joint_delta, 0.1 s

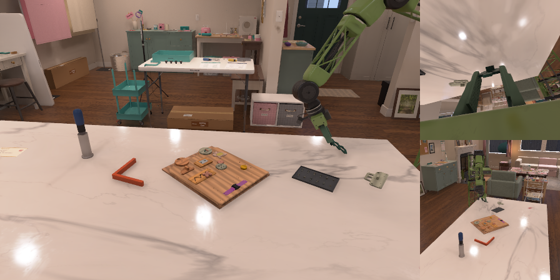R joints 7 70 77 19 63 19, 902 -36 64, -42 35 -84, -64 -77 0, 38. Torso joints 816. Base. Camera 1779 726 593, -35 -82 -45, -92 39 0

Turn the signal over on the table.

R494465561495390536497
